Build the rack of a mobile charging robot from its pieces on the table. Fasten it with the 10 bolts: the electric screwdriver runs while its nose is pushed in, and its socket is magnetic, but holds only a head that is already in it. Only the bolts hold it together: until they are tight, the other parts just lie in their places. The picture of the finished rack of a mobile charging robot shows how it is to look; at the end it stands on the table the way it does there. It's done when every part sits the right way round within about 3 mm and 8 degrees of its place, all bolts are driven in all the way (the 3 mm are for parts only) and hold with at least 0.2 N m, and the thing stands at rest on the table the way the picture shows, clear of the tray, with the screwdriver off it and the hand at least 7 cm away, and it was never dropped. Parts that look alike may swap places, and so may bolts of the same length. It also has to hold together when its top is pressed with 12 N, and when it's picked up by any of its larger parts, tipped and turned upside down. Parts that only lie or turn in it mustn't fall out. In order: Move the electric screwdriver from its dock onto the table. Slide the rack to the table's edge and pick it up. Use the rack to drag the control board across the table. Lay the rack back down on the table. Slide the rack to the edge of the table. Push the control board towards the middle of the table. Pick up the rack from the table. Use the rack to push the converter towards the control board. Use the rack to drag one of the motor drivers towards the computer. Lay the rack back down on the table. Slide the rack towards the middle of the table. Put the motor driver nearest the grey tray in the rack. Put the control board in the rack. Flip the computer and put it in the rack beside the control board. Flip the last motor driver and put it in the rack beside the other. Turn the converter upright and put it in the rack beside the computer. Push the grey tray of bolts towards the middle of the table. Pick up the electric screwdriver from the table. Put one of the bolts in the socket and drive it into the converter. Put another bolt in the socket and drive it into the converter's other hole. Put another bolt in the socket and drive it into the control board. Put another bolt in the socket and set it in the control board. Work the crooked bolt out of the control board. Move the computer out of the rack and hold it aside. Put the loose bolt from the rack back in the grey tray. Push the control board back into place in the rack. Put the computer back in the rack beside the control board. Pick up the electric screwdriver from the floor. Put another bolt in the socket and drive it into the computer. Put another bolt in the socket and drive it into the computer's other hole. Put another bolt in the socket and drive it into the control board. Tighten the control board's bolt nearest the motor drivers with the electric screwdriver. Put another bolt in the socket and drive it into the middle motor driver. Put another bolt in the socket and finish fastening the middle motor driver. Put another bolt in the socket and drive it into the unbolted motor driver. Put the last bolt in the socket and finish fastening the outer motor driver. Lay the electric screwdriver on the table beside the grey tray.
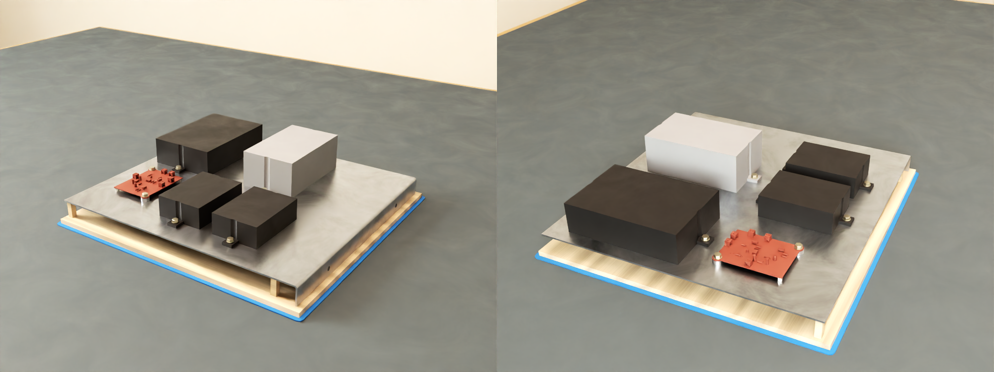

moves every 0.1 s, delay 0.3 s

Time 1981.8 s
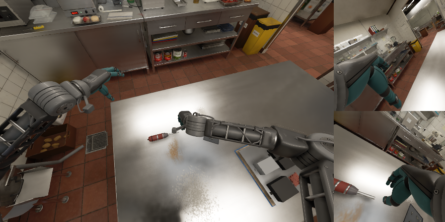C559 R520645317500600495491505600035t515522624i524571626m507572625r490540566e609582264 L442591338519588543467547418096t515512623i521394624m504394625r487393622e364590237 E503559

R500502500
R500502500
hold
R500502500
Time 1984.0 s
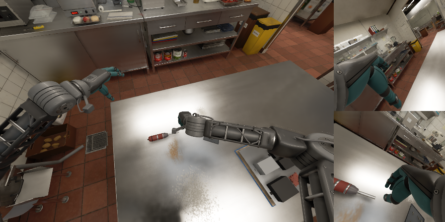C559 R520647317500600495491505600017t515529624i524560626m507563625r490540566e608583264 L442591338519588543467547418096t515512623i521394624m504394625r487393622e364590237 E503559

Rt500504500m500495500
Rt500504500m500495500
Rt500504500i500499500m500495500
Rt500504500
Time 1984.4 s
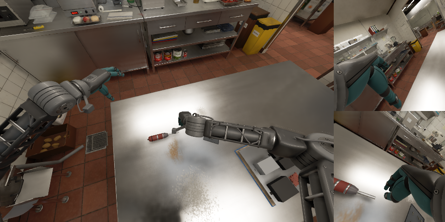C559 R520647317500600495491505600005t515534624i524552625m507556626r490540566e608583264 L442591338519588543467547418096t515512623i521394624m504394625r487393622e364590237 E503559

Rt500505500
Rt500505500
Rt500504498i500498499m499497498
Rt502518492i498491496m499491495r500500498
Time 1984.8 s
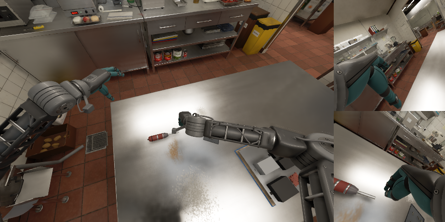C559 R520647317500600495491505600000t515539624i524551625m507551626r490540566e608583264 L442591338519588543467547418096t515512623i521394624m504394625r487393622e364590237 E503559

Rt504532483i495484492m498484490r500500497
Rt506540475i493479489m498480487r500500497
Ri493481490r500500497
Rr500500497
Rr500500497
